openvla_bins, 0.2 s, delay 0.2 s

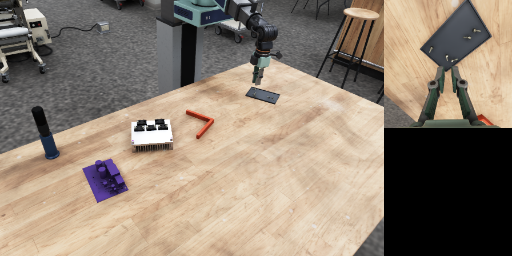R 306 -223 1368, -5 80 60, 37 58 -73, 13. Base. Camera 723, 4 -79 -61

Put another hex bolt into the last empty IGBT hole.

129 134 133 128 128 128 36 128 128 128
